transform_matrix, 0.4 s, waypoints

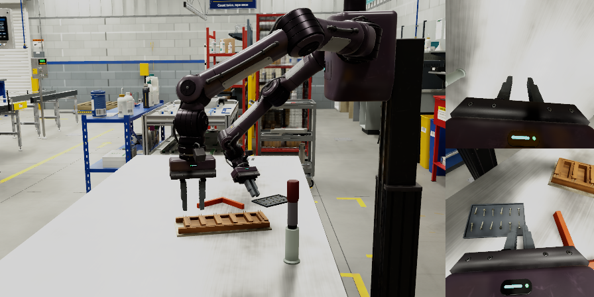R 379 -256 793, -43 59 -68, 76 64 9, 11. L 520 483 976, 0 0 -100, 97 26 0, 31. Base. Camera 348 1609 1336, 8 -98 -19, -100 -8 -1
right matrix: -0.490 0.761 -0.426 0.379 0.483 0.644 0.594 -0.256 0.726 0.085 -0.683 0.793; gripper: 0.011
left matrix: -0.261 0.965 -0.001 0.520 0.965 0.261 0.001 0.483 0.001 -0.001 -1.000 0.976; gripper: 0.031
base: 0.000 0.000 0.000

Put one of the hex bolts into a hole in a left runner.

right matrix: -0.478 0.765 -0.432 0.368 0.492 0.640 0.590 -0.243 0.728 0.069 -0.682 0.779
left matrix: -0.261 0.965 0.002 0.520 0.965 0.261 0.002 0.483 0.001 0.002 -1.000 0.976
base: 0.000 -0.001 0.000
